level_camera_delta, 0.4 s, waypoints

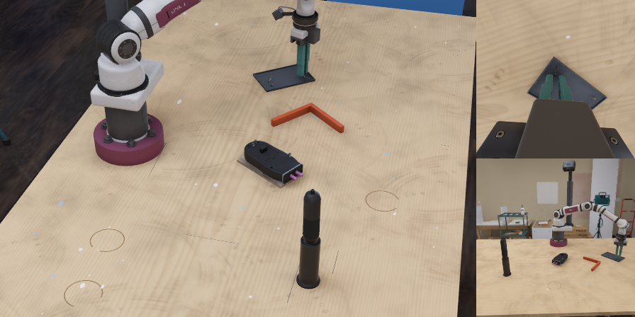R 168 1134 1902, 0 100 -1, -58 -1 -81, 10. Camera 1160, -1 60 80, 100 1 0

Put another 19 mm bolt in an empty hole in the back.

R500510500500500500510
